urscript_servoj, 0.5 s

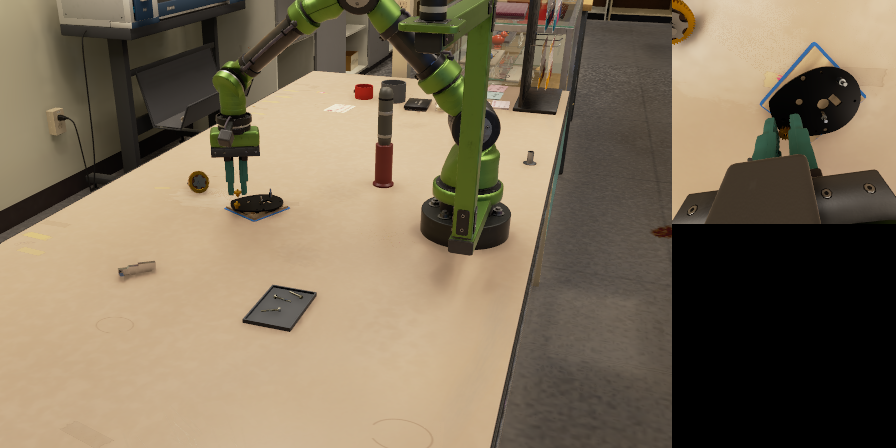R joints -17 37 -13 94 -5 58 47, 457 59 52, 0 0 -100, -89 -46 -1, 15. Camera -180 1260 576, 30 -86 -41, -94 -33 0
servoj([-0.2911, 0.6440, -0.2261, 1.6443, -0.0855, 1.0194, 0.8128])
rq_move(215)

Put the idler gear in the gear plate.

servoj([-0.2840, 0.6651, -0.2230, 1.6479, -0.0712, 0.9889, 0.8161])
rq_move(230)
